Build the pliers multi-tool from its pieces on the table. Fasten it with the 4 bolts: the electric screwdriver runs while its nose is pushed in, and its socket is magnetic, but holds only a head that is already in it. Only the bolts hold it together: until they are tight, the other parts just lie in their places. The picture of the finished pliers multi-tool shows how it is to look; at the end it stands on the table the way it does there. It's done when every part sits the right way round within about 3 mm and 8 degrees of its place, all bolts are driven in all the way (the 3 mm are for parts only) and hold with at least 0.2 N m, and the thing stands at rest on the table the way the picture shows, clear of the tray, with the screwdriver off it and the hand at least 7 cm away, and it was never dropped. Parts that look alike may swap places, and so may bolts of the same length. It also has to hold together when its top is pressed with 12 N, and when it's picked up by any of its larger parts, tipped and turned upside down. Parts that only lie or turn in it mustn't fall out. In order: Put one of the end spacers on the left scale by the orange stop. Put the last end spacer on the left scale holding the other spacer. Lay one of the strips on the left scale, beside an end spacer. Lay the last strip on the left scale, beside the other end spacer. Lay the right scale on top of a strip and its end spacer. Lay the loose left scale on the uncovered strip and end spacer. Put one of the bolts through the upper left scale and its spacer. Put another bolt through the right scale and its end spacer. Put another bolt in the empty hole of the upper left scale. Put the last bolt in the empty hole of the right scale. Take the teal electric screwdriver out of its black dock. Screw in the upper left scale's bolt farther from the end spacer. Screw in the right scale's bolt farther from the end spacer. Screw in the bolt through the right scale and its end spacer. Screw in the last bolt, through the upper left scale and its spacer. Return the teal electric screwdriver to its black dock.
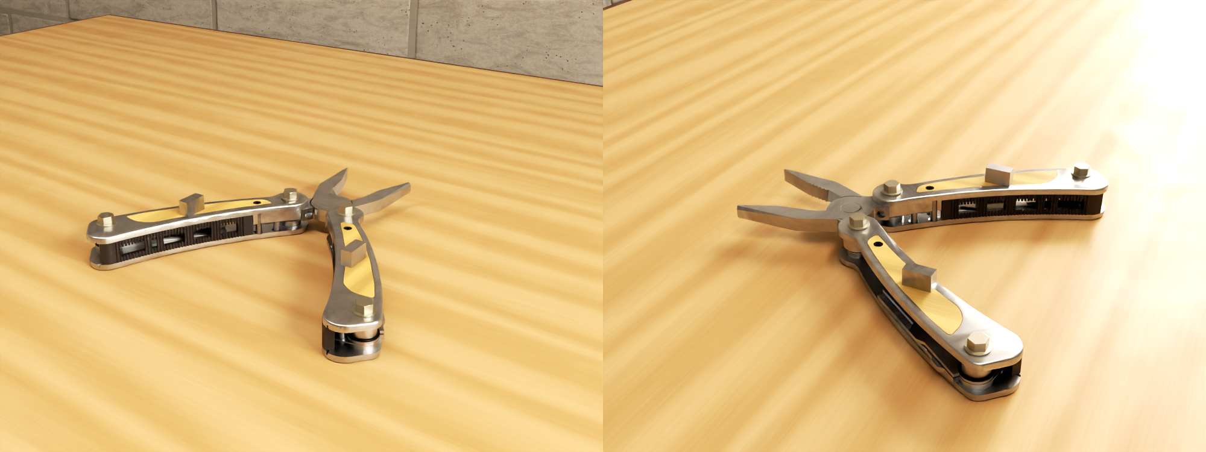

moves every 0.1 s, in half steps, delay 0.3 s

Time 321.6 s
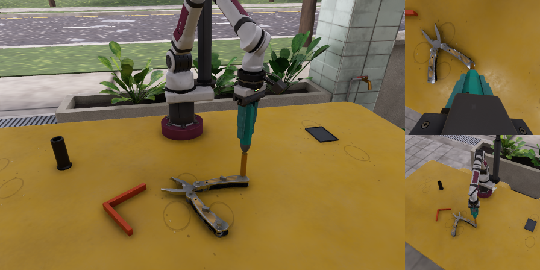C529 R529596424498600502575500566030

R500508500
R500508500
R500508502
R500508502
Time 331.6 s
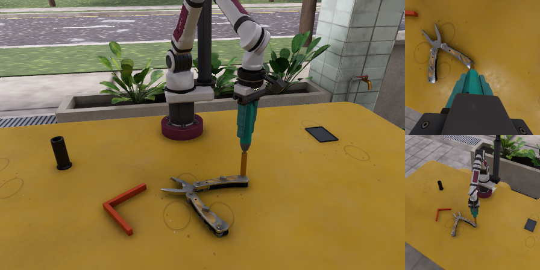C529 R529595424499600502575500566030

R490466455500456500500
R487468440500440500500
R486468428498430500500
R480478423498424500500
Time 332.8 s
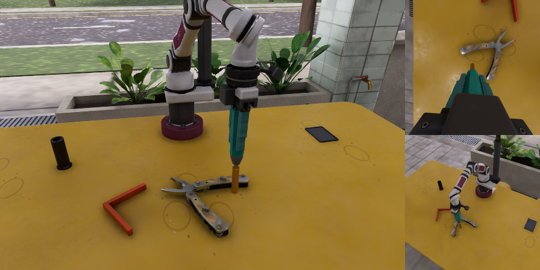C529 R517585386499600499456500590030

R477518463498462500500
R483514472498474500500
R487508481498484500500
R494504491500492500500
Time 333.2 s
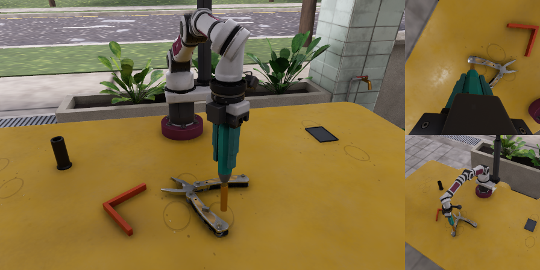C529 R511589376500600499427501568030

R499500496500496500500
hold
hold
hold
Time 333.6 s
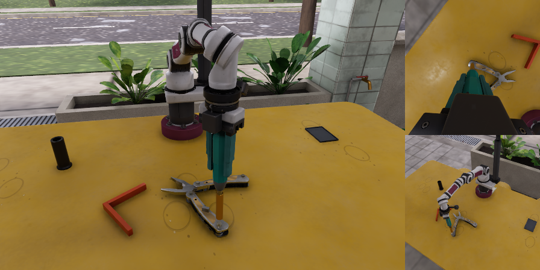C529 R509590373500600499421501562030

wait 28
R500502502
R500506502
R498508500
R498512500
R498512500
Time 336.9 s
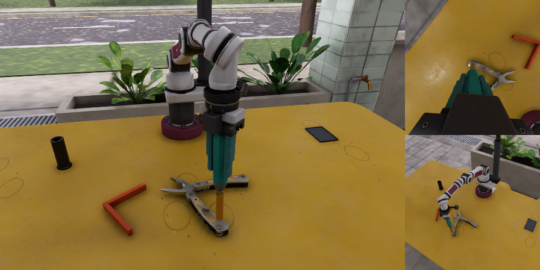C529 R509591373500600498421501562030

R498510500
R500506498
R500504500
hold
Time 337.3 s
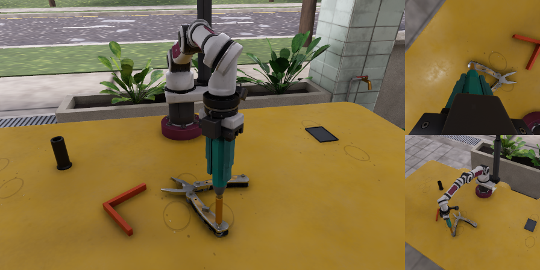C529 R509594373500600498421501562030

hold
hold
hold
hold
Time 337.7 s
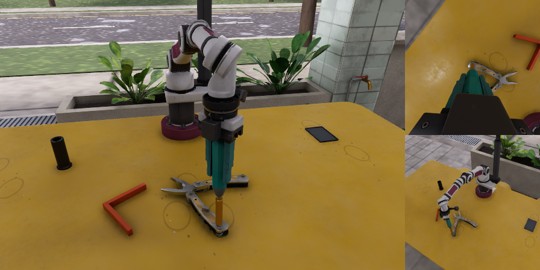C529 R509594373501600498421501562030

hold
R500506500
R500508500
R500510500
hold
R500508498
R498508498
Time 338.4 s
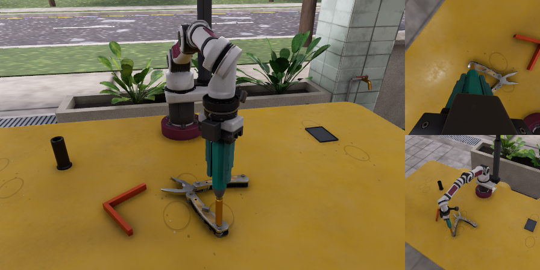C529 R509595373500600499421501562030

R498508500
R500506500
R500508500
R500508500
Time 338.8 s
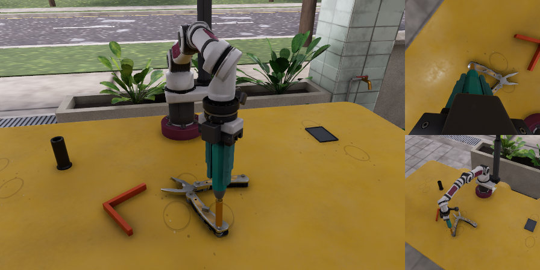C529 R509596373501600499421501562030

R500508500
R500508500
R500510500
hold
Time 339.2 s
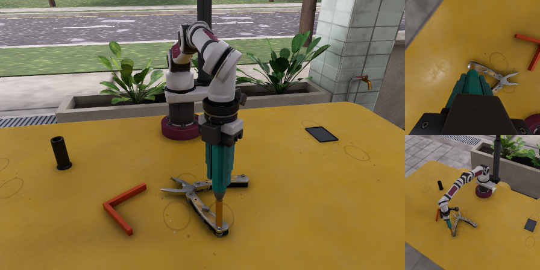C529 R509596373500600498421501562030

R498508500
R498510498
hold
hold
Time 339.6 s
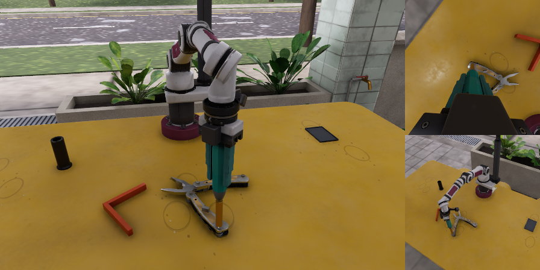C529 R509597373500600498421501562030

hold
R500510500
hold
hold
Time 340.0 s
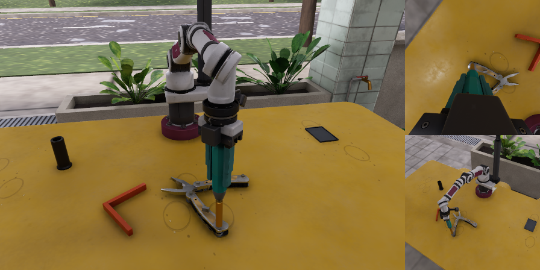C529 R509597373501600499421501562030

hold
R498510500
hold
hold
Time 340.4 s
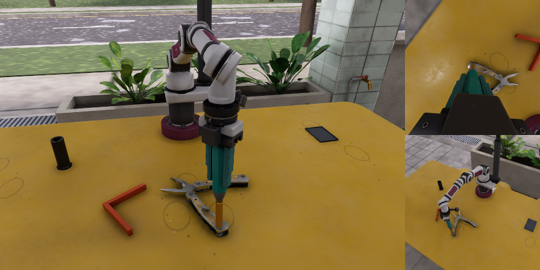C529 R509597373500600498421501562030

hold
R500510500
hold
hold
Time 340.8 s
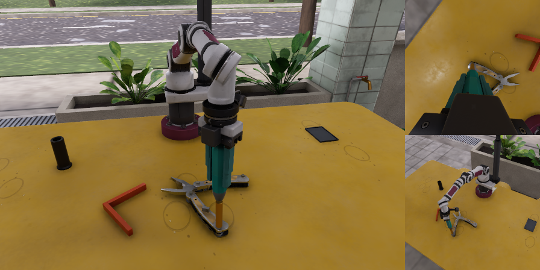C529 R509597373501600498421502562030

R498510498
hold
hold
R500510500
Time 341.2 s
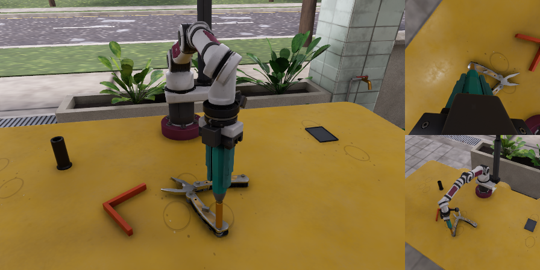C529 R509597373500600498421501562030

hold
hold
hold
R498510500
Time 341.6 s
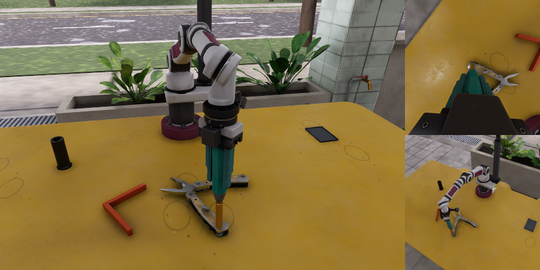C529 R509598373500600498421501562030

hold
hold
hold
hold
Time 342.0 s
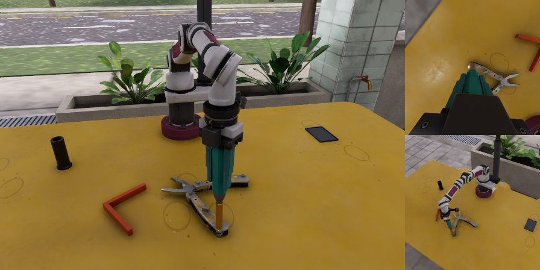C529 R509598373501600498421501561030

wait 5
R498508498
R498500498
R498494500
R500494500
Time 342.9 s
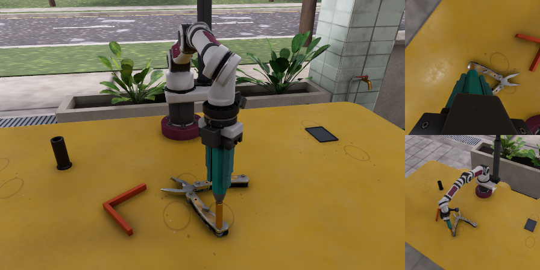C529 R509598373501600499421501562030

R500496502
R499496504
R499494506
hold
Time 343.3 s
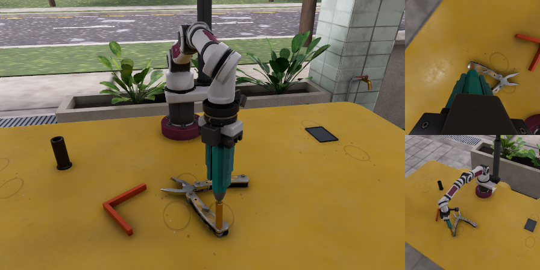C529 R509597373500600498421501562030

R500494502
R498496500
R498496498
R498496498
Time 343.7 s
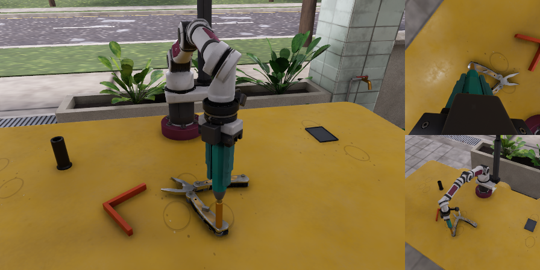C529 R509596373500600498421502562030

R498496498
R498496498
R500494498
R502494500
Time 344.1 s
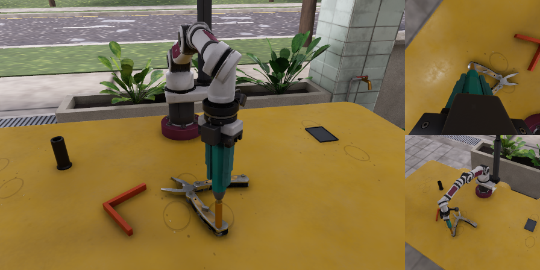C529 R509596373500600499421501562030

R504494503
R502494502
hold
R500496500
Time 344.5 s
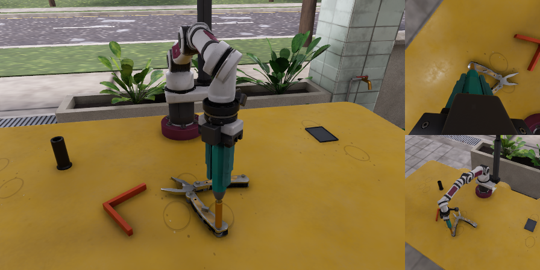C529 R509596373500600498421501562030

hold
hold
hold
hold
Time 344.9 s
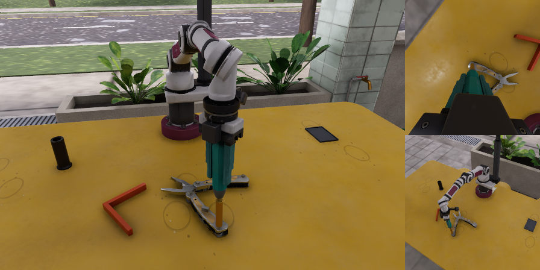C529 R509595373500600498421501562030

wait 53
R500496502
R500492502
R495488503
R484482507500498500500
R469476510500496500500
R452468517500494500500
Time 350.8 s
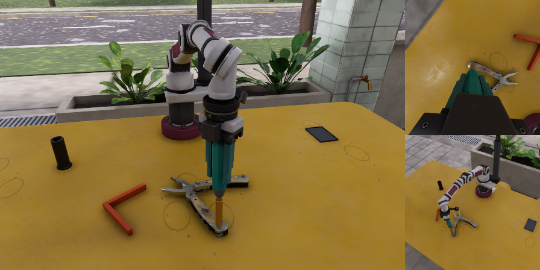C529 R509594373500600498421501562030

R434466526500492500500
R412466532502490502500
R401470538502488502500
R398474543502488502500
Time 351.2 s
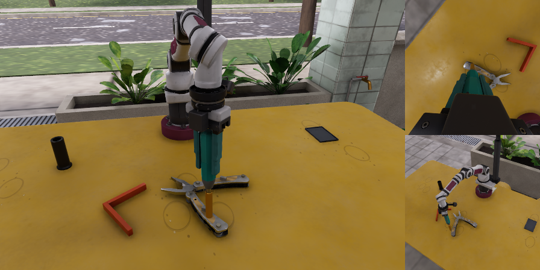C529 R499589377501600497419502558030

R401476548502488500500
R401474548502488500500
R401472548502486502500
R398476551502486502500
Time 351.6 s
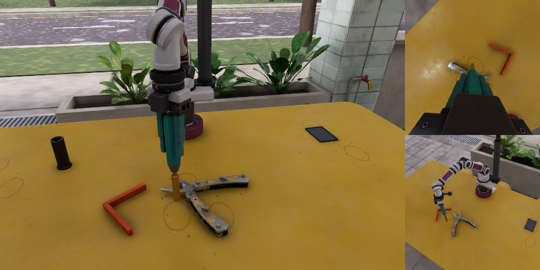C529 R479583385501600497414502551030

R399480556502486502500
R401482558502486502500
R405482559502484500500
R407482557502484500500
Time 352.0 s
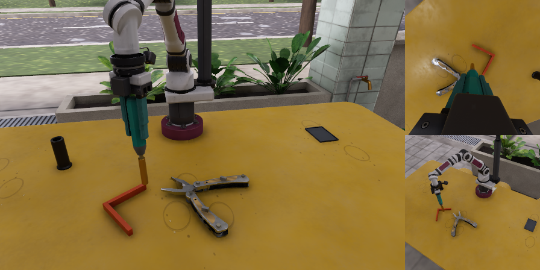C529 R458579396501600497410502543030

R409482558502484502500
R409486560504484503500
R408488562502482502500
R408488562502482502500
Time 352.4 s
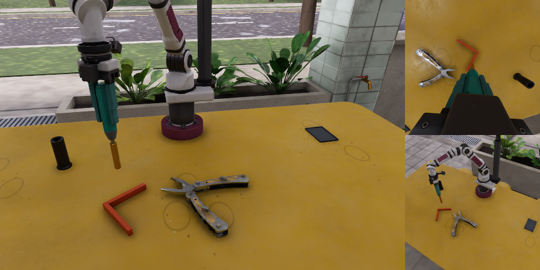C529 R439575408501600497405502532030

R408486564502484502500
R406484565502484502500
R406486565502482502500
R407492561502482502500
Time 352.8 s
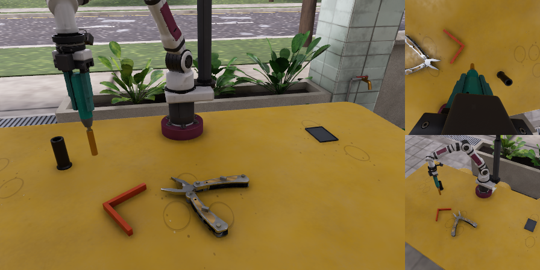C529 R420573421501600497402502520030

R409498560502484500500
R413502560502484500500
R420506556502486502500
R432508546501488504500
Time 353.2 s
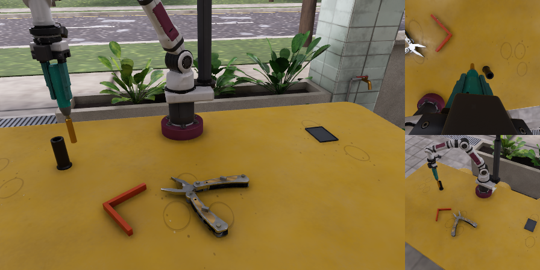C529 R401571434502600497400502508030

R448506535502490502500
R464504526
R477502516500496502500
hold
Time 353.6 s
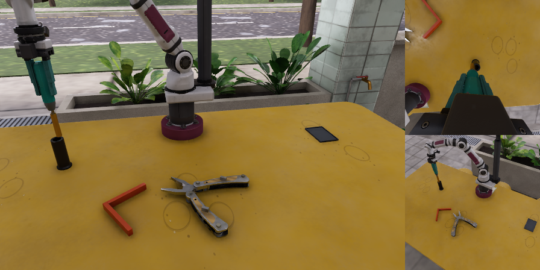C529 R387573444501600497400501499030

R498498502
hold
hold
hold
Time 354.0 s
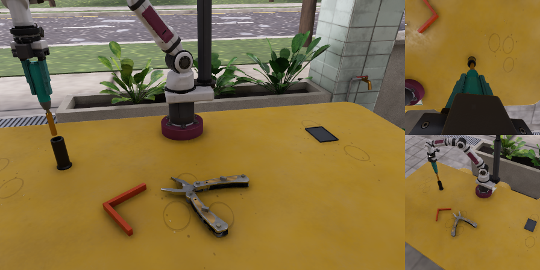C529 R384573446500600497400500497030

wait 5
R500500500
R502502500
R502506500
R504512499
R504516499
R502518498
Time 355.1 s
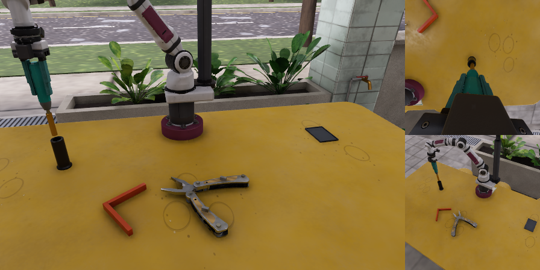C529 R384574446500600497400500497030

R500524498
R500532500
R500540500
R498548498
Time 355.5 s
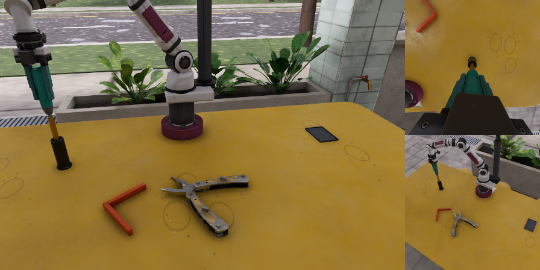C529 R384579446500600497400500497030

R498554498
R500554500
R500548500500500500500
R500542500
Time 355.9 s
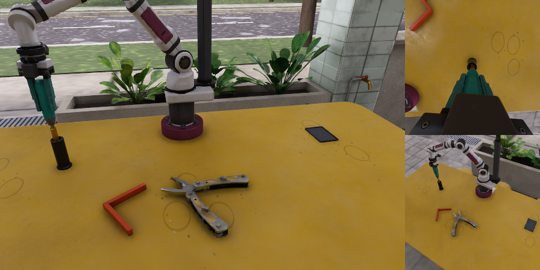C529 R384589446501600497400501497030

R500534500
R500524502
R500516502
R500510502
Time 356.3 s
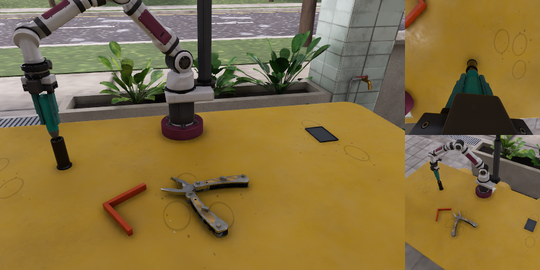C529 R384599446501600498400501497030

R500506500
hold
hold
hold
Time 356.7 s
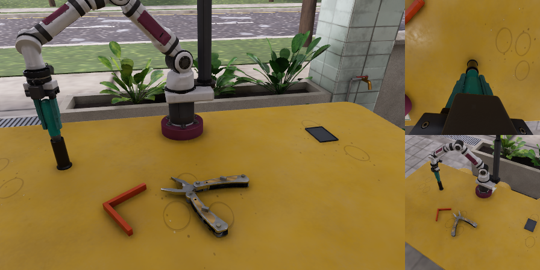C529 R384602446501600498400501497030

hold
R498502500500500502520
hold
hold
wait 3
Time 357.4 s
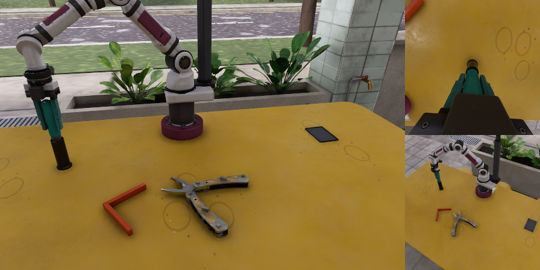C529 R384602446501600498400501497048

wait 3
R500496500
R500490500
R500476500
R500462502
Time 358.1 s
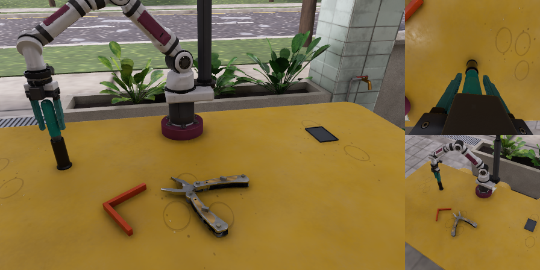C529 R384602446500600498400500497050

R498442500
R498424498
R501414496
R501412496
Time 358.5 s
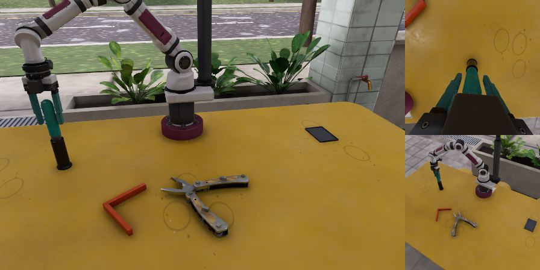C529 R384594446500600498400500497050

R500428500500500498500
R500450502
R500474502
hold
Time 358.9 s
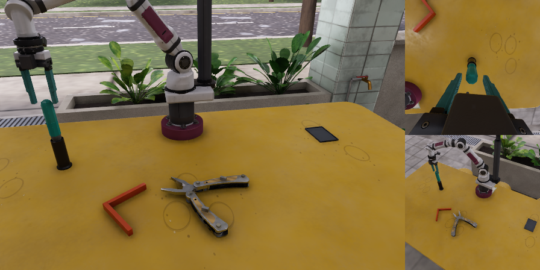C529 R384577446500600497400500497050

hold
R500500500
hold
hold
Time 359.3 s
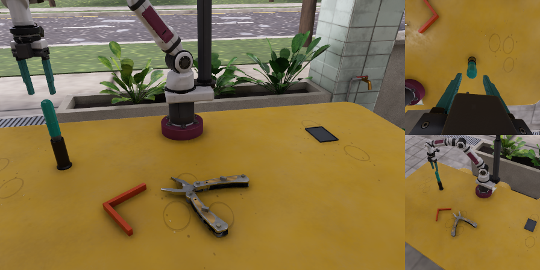C529 R384573446501600498400501497050

hold
hold
hold
hold
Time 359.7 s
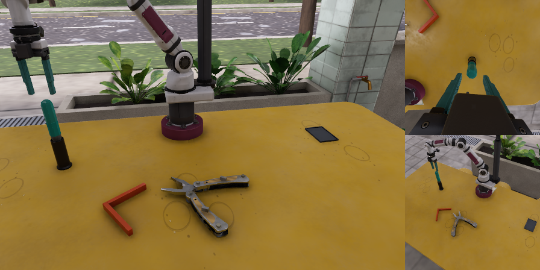C529 R384573446501600498400501497050

hold
hold
hold
hold
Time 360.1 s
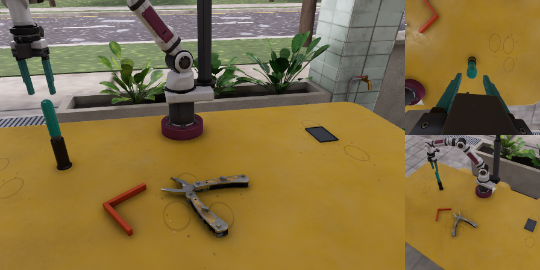C529 R384573446501600498400501497050

done
